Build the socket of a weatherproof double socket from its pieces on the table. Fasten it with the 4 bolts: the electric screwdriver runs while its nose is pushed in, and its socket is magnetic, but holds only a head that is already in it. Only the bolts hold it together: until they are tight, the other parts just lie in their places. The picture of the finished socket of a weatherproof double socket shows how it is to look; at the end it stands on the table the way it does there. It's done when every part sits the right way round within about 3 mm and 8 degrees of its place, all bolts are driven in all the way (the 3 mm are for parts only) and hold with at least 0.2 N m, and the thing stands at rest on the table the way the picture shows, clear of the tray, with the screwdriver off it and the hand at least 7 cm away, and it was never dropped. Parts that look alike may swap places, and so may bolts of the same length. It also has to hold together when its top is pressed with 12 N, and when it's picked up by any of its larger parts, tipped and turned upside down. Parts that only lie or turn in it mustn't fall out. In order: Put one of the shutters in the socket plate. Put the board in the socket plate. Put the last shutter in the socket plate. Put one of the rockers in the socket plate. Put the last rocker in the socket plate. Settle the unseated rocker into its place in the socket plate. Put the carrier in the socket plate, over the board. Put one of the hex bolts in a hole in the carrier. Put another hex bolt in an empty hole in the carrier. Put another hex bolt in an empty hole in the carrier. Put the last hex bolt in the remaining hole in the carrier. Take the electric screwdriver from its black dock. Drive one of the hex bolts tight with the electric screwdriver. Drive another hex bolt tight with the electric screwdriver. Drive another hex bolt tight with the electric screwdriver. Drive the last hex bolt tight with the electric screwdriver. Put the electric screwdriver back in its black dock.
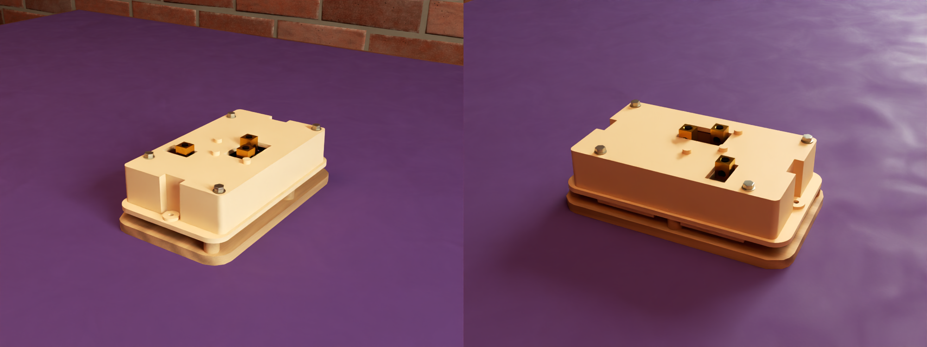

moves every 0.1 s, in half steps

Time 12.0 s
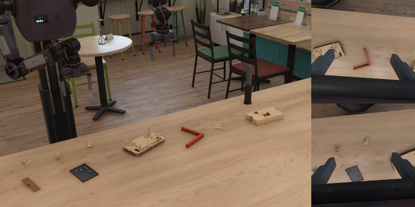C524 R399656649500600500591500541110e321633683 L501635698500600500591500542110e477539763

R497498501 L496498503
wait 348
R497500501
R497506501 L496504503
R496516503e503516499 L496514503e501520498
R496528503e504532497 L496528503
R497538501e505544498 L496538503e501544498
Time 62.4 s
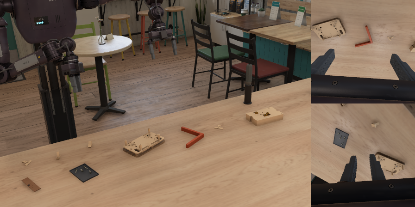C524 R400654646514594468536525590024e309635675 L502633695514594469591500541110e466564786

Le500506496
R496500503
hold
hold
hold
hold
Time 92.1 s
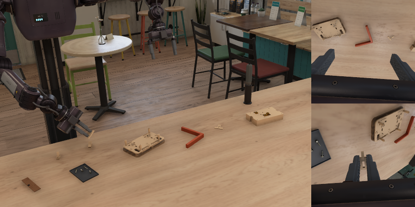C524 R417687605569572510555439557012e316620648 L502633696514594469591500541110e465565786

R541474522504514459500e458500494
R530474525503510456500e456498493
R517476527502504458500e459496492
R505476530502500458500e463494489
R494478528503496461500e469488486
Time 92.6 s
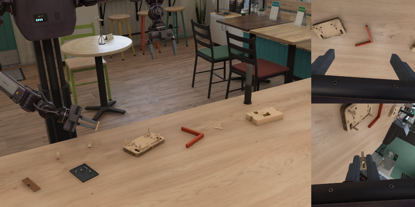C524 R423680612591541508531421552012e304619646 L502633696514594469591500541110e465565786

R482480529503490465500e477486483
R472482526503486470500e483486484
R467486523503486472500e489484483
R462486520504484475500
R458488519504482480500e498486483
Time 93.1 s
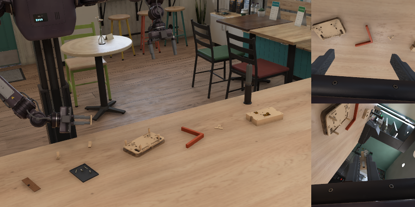C524 R415676618596515521502414552012e299615642 L502633695514594469591500541110e466565786

R458488516504482484500
R457490513503484486500e501486485
R459492512503484486500
R463492510504486488500
R468492508504488493500
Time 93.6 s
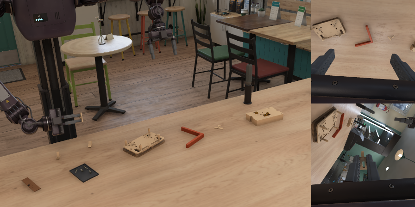C524 R405675621593503536485413547012e298612638 L502633696514594469591500541110e466565786

R471494507501488494500
R478494504501490494500
R484496505502494496500
R489498503
hold
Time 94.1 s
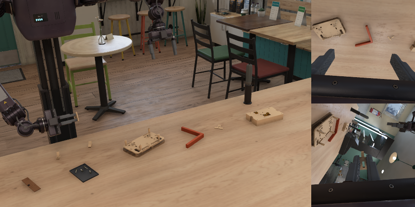C524 R401674622591500541479413546012e298611637 L502633696514594469591500541110e466565786

hold
hold
R497498501
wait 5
R497498501500500500494 L492500498499502502460
R496498503500500500494 L482506491498504508460
R496498503500500500494 L468514479495506513460
R497498501 L452522467491508520500
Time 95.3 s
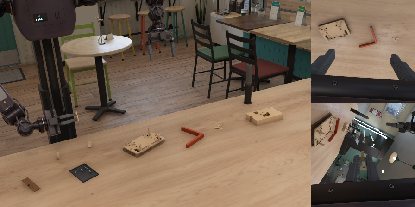C524 R400674622591500541479413546011e298611637 L499635693508594467592506539102e467564785

L438528458489510526460
L432530453486512526467
L431532452485514528500
L431532452484514530500
L431530452484512530500
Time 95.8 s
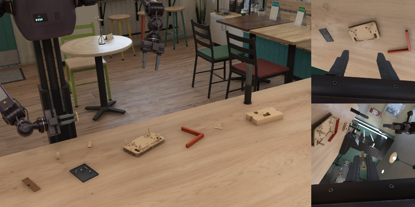C524 R400674622591500541480413546011e298611637 L481644680479587456591534525055e472562779

L431530452483512527500
R496498503501498498500 L432530450483512527500
L432528453482512529500
R497498501 L432526453480510528500
L433526451480510528500
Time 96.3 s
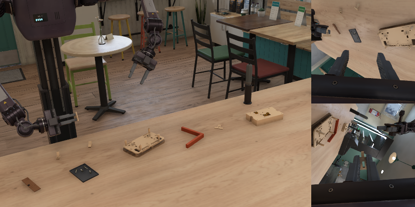C524 R400674622591499542479413545011e298611637 L463653666452570447580560508055e479561765

L433528451480510528500e524514425
Re503500499 L432528453481510526500
L431526454480510525500e513536421
L432526453479508527500
R496498503 L433528455480508528500
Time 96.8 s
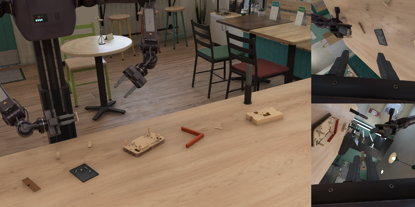C524 R400674622591499542479413545011e298611637 L445661653431545443561578489055e483568744

L435522452479508527500
L435524452477506526500
L435526452479506527500
R496498503 L436526454479506527500
L436526454479504527500
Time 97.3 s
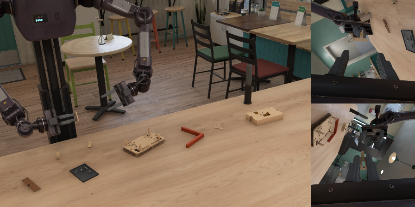C524 R400673622591499542479413545011e297611637 L428668639419514443537587468055e476592727

L438524458480502525500
L444518461482502520500
L449512464488502514500
L453506468493500510500e441540466
L456500472494500506500
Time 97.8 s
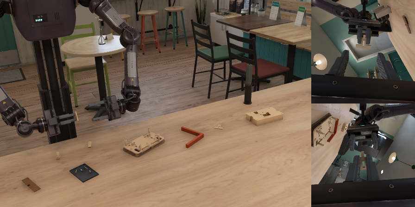C524 R400673622591499542479413545011e298610637 L413673628417491445521587455055e457613718

L458496473
L463494476
L471494482
L480496491
L490498497
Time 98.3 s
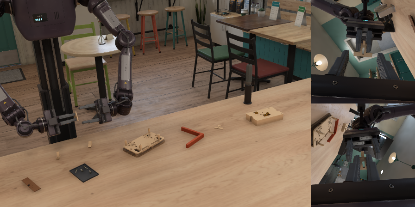C524 R400674622591499542478413545011e298610637 L405673622417490445520586454055e453614714

hold
hold
hold
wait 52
L492496498500498500500
L488496493
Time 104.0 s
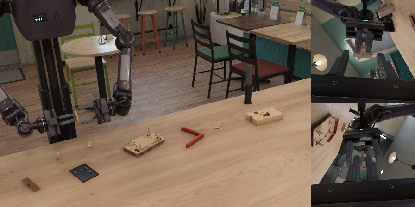C524 R400674622591499542479413545011e298610637 L403673622417490444520586454055e453614714

L486496492503498499500
L486496492
L488496493
L487498495
L492498498
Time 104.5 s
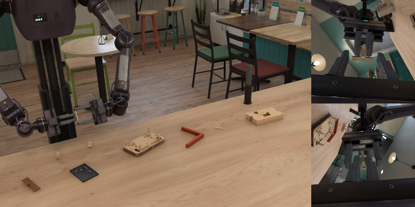C524 R400674622591499542479413545011e298610637 L400672619418491444521587455055e452614712

hold
L501498503500500500476
hold
hold
hold
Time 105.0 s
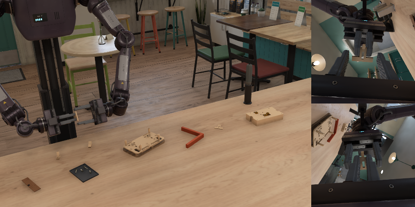C524 R400673622591499542478413545011e298610637 L400672619418491444521587455047e452614712

hold
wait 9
R498498504500500500514
R498498504500500500505
hold
L499498502
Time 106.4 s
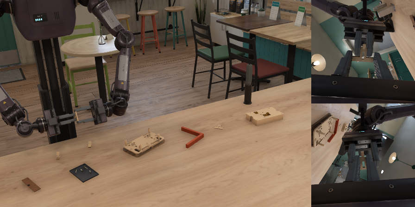C524 R400674622591499542479413545011e298610637 L400672619418490444520587455041e452614712

hold
hold
R499498502
R492498498
R481498492
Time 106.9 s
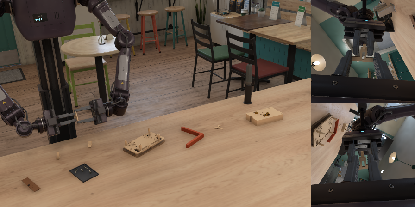C524 R399674621591499542479413545016e297610637 L400672619418491444521587455041e452614712

R470498488
R463498485
R468498488
R477498492
R488498498
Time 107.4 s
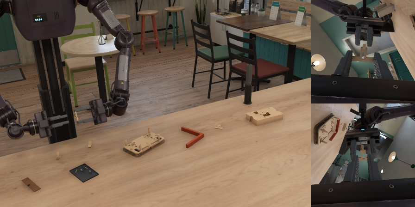C524 R391674618591499542479413545016e294609636 L400672619418491444521587455041e452614712

hold
R499498502
hold
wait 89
R499498502498500499524
R497498501498500504500 L503496504497498494500
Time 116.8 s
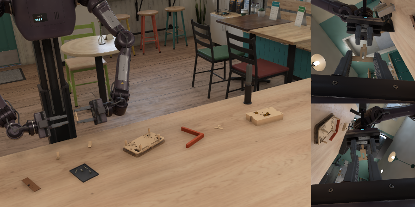C524 R391674617591499542478413545016e294609636 L400672619418491444521587455041e452614712

R496496498498500508500 L508494506493498483500
R495492493495500513500 L516492508489500469500
R492490489492500519500 L524488510482502457500
R488490484491500525500 L531488514478504448500e562418481
R486488479489500528500 L534488516478506443500
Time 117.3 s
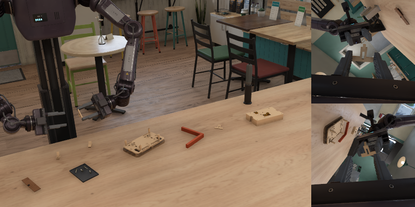C524 R389672615590515541492414550040e288602632 L405670621418510444546569444041e466600711

R484484475489500533500 L536488517478510443500
R481482476488502535500 L536488517478514443500
R481484476487502536500 L537486515479516441500e534424504
R482484474487500536500 L536486517481520442500e529436518
R480482474486500535500 L538486518482524445500e522446518
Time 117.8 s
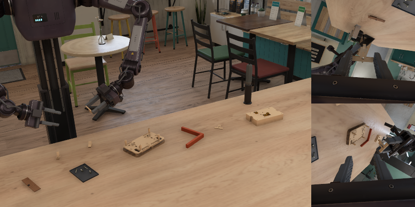C524 R385668607580548537520422559040e281588626 L416667625426543449564524427041e477577712

R480482474486502535500 L537484515482528445500e516454517
R480482474487502536500 L536484517484532446500e512460516
R480482474487502536500 L535484519487534448500e510462507
R480482474486502535500 L537484520489536449500e506464501
R478480473486502535500 L538484518491538450500
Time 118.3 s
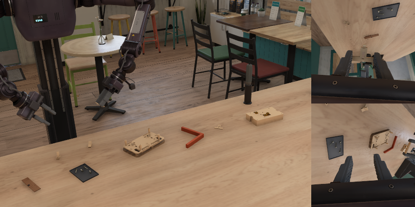C524 R379664599559576527545441567040e282576621 L426663630441571460541484410041e481565716

R480478474486502535500 L539484516492540451500e499464486
R478482473487502536500e543468482 L538486518494542452500
R478480473487504536500 L540484519498544453500e493470478
R480476469486504535500 L539480516500546457500
R476484476487502534500 L539486521504548459500
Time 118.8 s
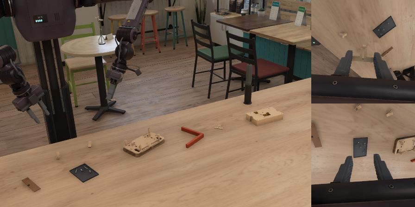C524 R373659591530594514562469572040e292567617 L438659635464590476491472405041e480555713

R481478476486502531500 L539480516506550460500e483466459
R480482478488502527500 L538482518509550462500e484480462
R484482480490502524500 L537482520510548464500
R484488487491502520500 L534484518512544470500
R490488490492502514500e535482498 L526484514510536476500e481488467
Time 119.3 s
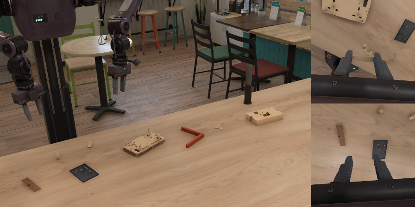C524 R369654584507600503568493573040e302561615 L449654639491599494442490419041e476547705

R492492494494502511500 L519488510508526484500
R493492496495500509500e528484499 L511492508506518489500
R494494499 L506494506504510493500e492500485
hold
hold
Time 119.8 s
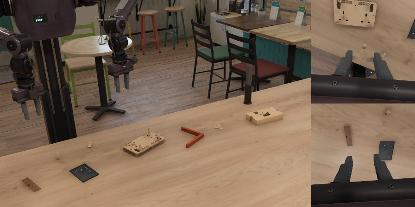C524 R368653583500600500569500572040e306558615 L452653641500600500430500429041e475546702

L497496501500500500500
hold
hold
hold
R499504502 L499504502
R499512502 L498514504
